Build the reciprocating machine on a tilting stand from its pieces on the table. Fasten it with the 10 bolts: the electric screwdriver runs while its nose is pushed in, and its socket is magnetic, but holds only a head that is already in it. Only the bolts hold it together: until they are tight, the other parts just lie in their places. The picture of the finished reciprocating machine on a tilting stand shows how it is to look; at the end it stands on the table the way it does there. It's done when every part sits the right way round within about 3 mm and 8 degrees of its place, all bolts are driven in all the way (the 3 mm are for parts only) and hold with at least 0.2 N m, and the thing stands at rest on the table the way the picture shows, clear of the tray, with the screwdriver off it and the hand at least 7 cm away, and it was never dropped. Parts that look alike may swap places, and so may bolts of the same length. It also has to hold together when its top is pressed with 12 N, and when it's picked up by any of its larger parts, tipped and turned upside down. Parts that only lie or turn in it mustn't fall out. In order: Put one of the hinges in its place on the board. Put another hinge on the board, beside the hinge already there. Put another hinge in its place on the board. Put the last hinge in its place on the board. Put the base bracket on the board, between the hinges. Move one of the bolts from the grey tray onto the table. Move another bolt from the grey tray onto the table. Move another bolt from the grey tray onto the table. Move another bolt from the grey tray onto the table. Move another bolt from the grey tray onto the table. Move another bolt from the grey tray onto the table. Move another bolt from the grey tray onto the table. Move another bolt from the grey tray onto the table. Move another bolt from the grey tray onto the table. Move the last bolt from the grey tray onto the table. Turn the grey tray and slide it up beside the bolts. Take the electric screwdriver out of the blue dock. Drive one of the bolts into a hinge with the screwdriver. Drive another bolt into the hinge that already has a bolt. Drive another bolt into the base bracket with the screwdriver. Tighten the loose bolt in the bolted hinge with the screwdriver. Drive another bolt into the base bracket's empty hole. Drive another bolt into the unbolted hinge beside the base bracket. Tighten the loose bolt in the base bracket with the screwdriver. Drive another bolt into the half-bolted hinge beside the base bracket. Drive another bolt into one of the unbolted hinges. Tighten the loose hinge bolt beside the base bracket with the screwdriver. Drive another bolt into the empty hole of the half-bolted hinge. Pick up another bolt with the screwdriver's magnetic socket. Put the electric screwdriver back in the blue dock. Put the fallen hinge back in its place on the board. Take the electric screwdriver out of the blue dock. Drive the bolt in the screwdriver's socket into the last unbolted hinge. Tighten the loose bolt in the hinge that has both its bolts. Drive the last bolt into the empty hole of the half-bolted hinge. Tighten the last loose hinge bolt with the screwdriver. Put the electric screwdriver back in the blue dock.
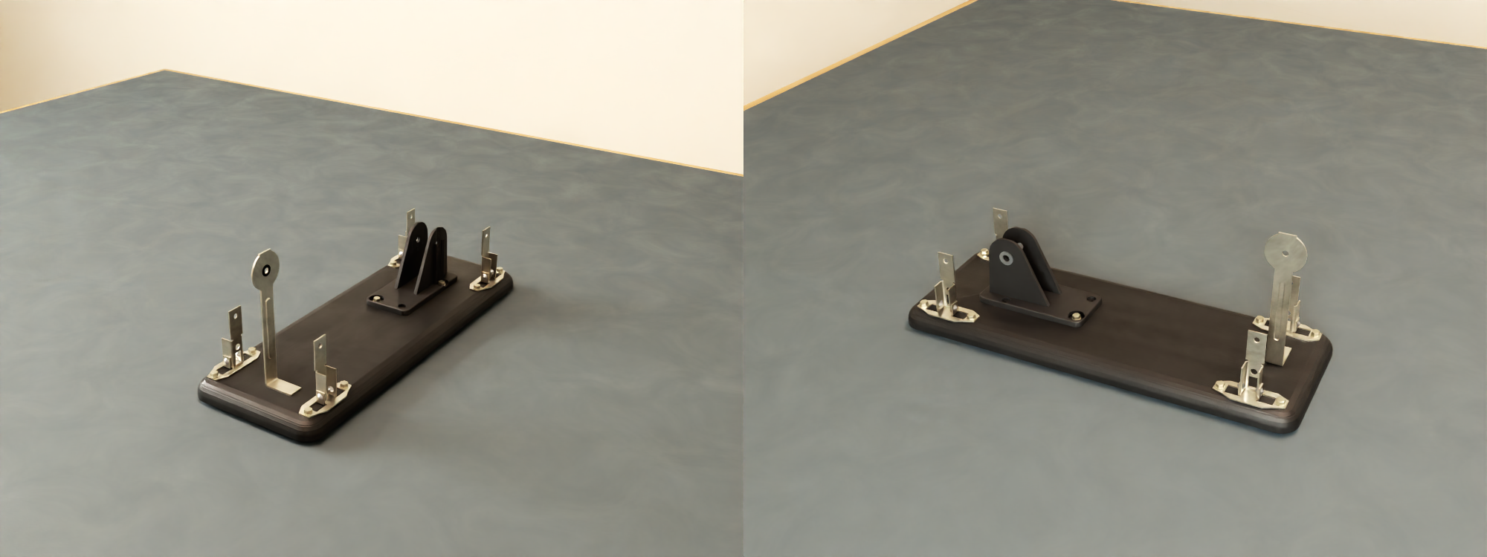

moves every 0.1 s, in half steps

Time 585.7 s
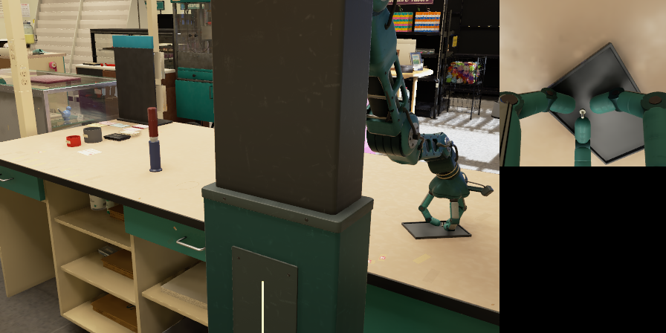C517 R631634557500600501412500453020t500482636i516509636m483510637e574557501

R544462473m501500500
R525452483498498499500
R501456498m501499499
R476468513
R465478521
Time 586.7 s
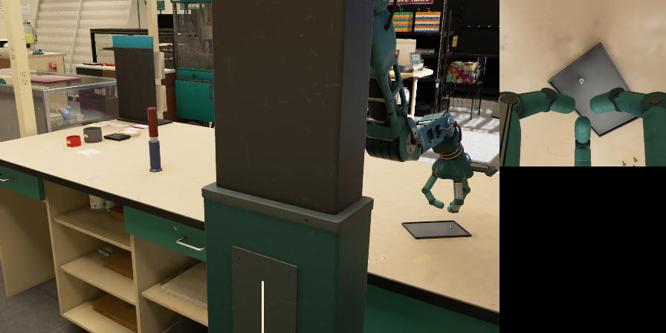C517 R630622558500600500412500452020t500482636i516509636m484509637e571559499

hold
hold
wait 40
R503510499
R508528496
R512542496
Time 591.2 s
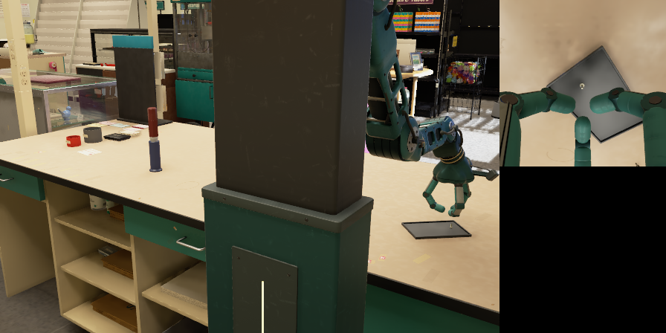C517 R631626557500600500412500452020t500482636i516509636m484509637e572558500

R513548494502502501500
R510544495
R506536496500500500500
R501522498
R500510500
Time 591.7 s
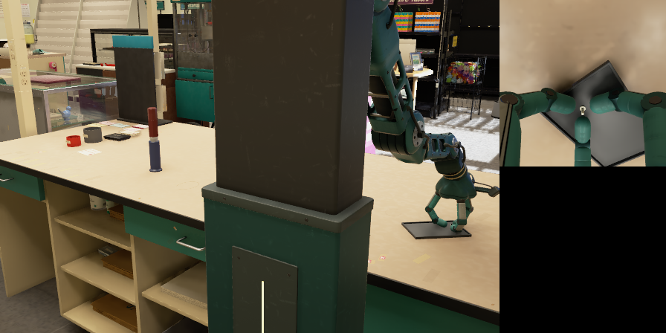C517 R633635556500600500412500452020t500482636i516509636m484509637e575556502

hold
Rt500499501
Rt500502501i497499500m503498500
Rt500504501i496498500m504497500
hold
Rt500504500i496498500m505497500
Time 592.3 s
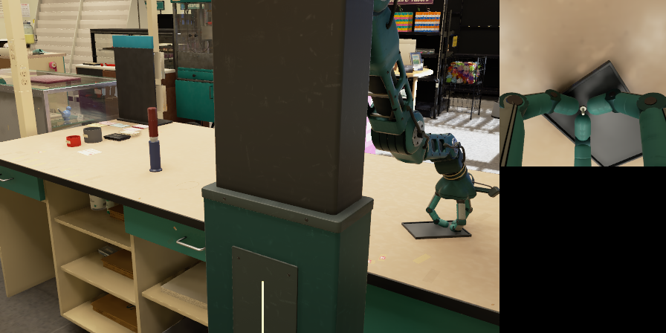C517 R633635557500600500412500452011t500486636i512507636m488507637e575556502

Rt500504500i496498500m505497500
Rt500504500i496498500
Rt500504500i496498500m504497500
R500494500t500504500i496498500m504498500
Rt500500499i499499499m501499499
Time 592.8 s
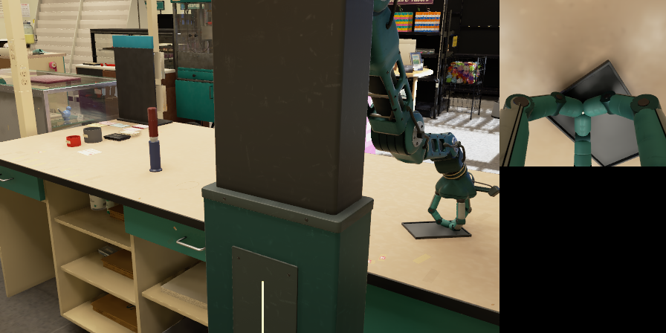C517 R633634556500600500412500452001t500491637i508505637m493504637e575556502

R500504500t500501498i497498497m503498497
hold
Rt500503499i496498498
hold
hold
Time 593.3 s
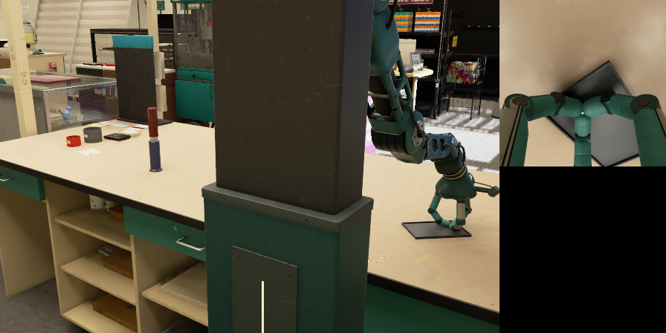C517 R633635556500600500412500452001t500491636i508505637m493504636e575556502

Ri496498497
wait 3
Rt500503498m504498497
R496486499t500504498i495497496m505497497
R489466496500498500500
R459464490500492500500m505497496
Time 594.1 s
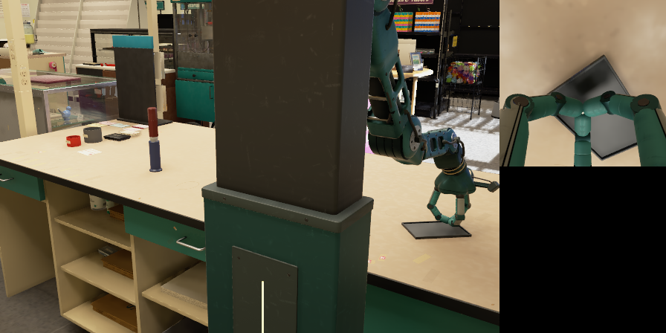C517 R632631556500600500412500452001t500491637i508505637m493504637e573558500

R425478478500484500500t500504497
R404490472500480500500m505497496
R397494472500478500500
R397498472499478502500
R399502473499478502500i494497496
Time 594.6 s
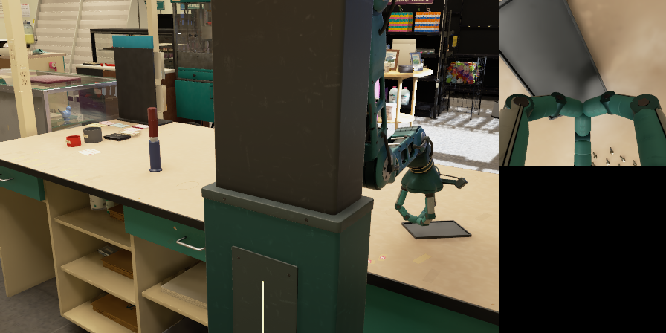C517 R606628549500600501423500436000t500492636i508505636m493504637e556568484

R400506471499478502500
R400508471499478502500
R402512472499480502500
R407514475499480502500
R424518480499484502500
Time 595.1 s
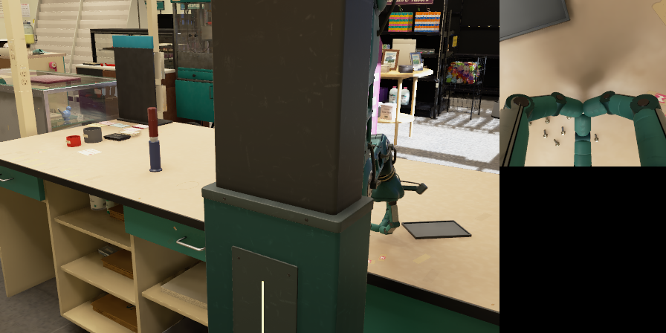C517 R580630541500600500437500422000t500492636i508505636m493504637e543572468

R446520485500488500500
R469522491
R488526498501498503500
R498520499
hold
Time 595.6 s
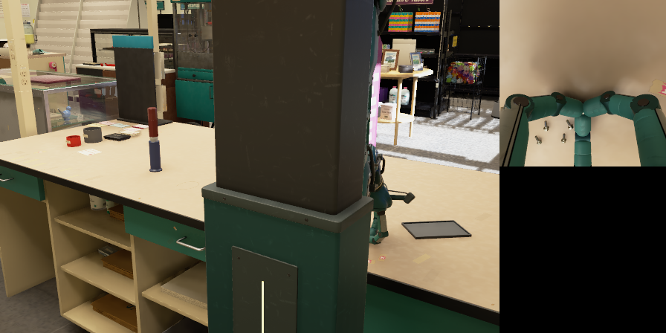C517 R574635540499600501440500420000t500492636i508505636m493504636e541572463

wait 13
Rt500503498
hold
Rm505498497
hold
hold
hold
Ri494497495
hold
Rm505498497
Rm505498497
Rm505498497
Rm505498497
Rm505498497
Rm505498497
Rm505498497
Rm505498497
Rm505498497
Rm505498497
Rm505498497
Rm505498497
Rm505498497
Rm505498497
Rm505498497
Rm505498497
Rm505498497
Rm505498497
Rm505498497
Rm505498497
Rm505498497
Rm505498497
Rm505498497
Rm505498497
Rm505498497
Rm505498497
Rm505498497
Rm505498497
Rm505498497
Rm505498497
Rm505498497
Ri493497495m505498497
Rm505498498
Rm505499498
Rm505499498
Rm505499497
Rm505499497
Rt500502498i495498496m503499498
Rt500501500i499499499m501500500
Rt500499500i501500500m499500500
Rt500498500i501501500m499501500
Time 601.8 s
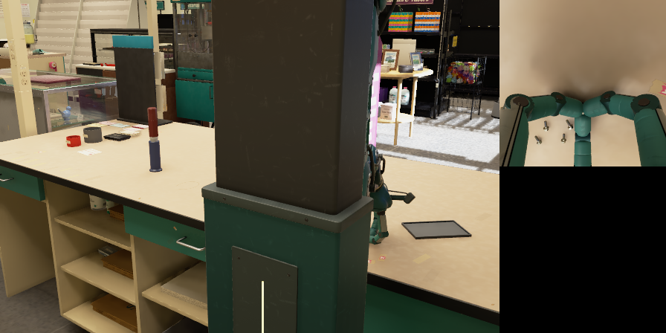C517 R574635540499600501440500420001t500491636i508505636m493504636e541572463

Rt500497500i502501500m498501500
Rt500497500i503502500m497502500
Rt500494500i505503500m494504500
hold
hold
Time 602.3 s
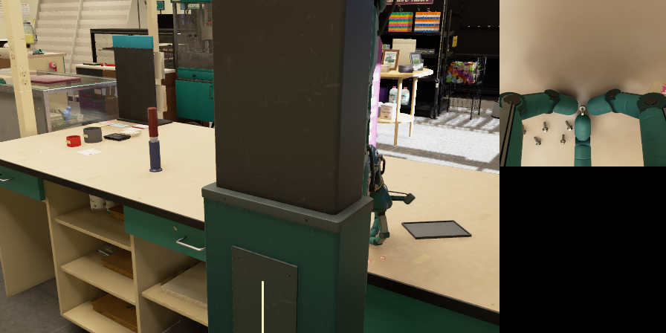C517 R574636539499600500440500420014t500484636i513508636m487507636e541572463

hold
R502498501
R504494501t500500501
R508490503
R512490502
R517492500
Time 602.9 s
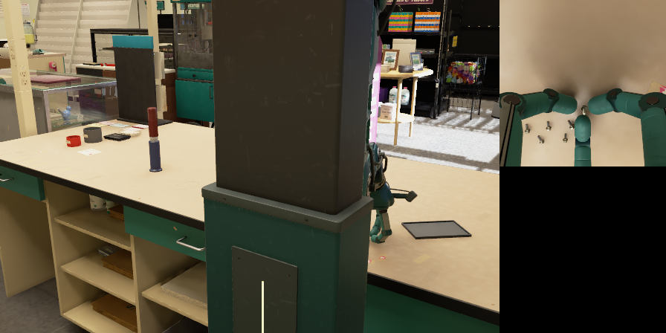C517 R575634540499600501440500420016t500484637i514508636m486508636e542572464

R520496498
R517494500
R511484500
R502470501
R491460501
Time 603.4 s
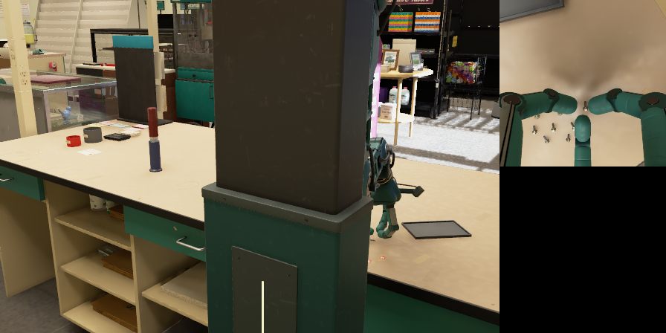C517 R579631540499600501440500420016t500484637i514508636m486508636e542572465

R483458500
R483462500
R487472500
R494486500
hold
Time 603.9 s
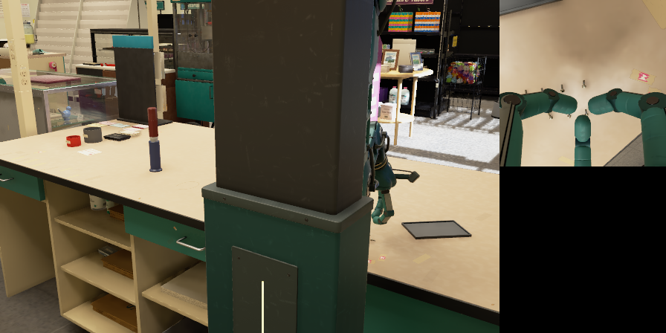C517 R576622540499600501440500420016t500484637i514508636m486508636e542572464

hold
hold
hold
hold
R500498500
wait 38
Rt500498500i502501501m498501501
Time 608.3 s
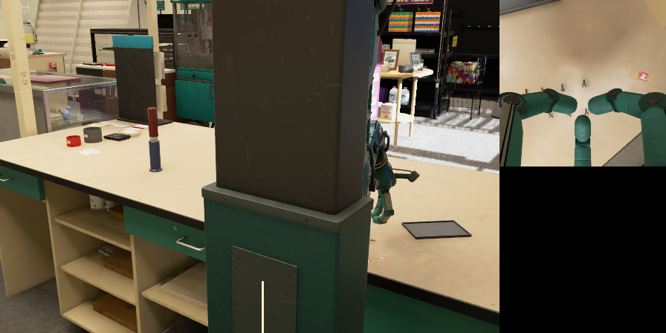C517 R576622540499600500440500420016t500484637i514508636m486508636e542572464

R508498503499506502500t500492500i507504501m493504501
R515496505498514506500t500487500i512507500m488507500
R523494508499524510500t500485503i515508504m485509504
R528492510498532512500t500486508i515509511m485509511
R531490513497534514500t500482515i516509515m484509515
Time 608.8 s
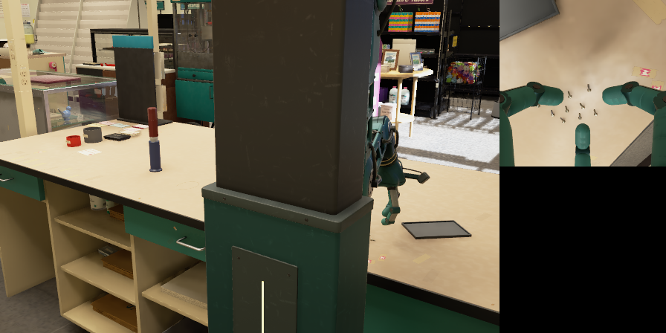C517 R581620542491600500426493433056t500465643i532518644m468518644e544572470

R533490514497534514500t500481512i515509511m485508511
R532490511497536514500t500481507i516509506m484509506
R532490511498536512500t500483502i516509502m484509502
R530490511499536510500t500483499i516509500m484509500
R530490511499536510500t500482499i516509499m484509499
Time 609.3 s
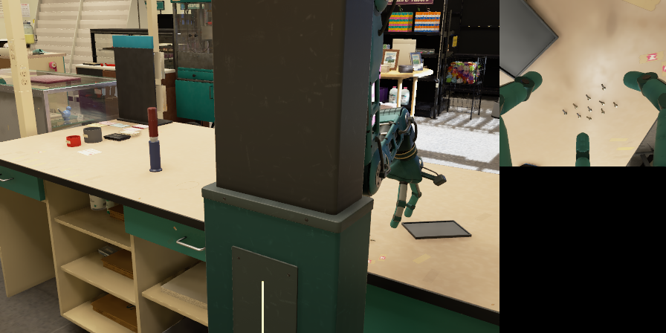C517 R589618545480598503410482461112t500436652i556532653m444532653e551570480

R530490511499536508500t500481500i516509500m484509500
R532490511497538508500t500484501i514508500m486508500
R529490513497538508500t500491500
R529490513500538506500t500496500
R530490511501536504500
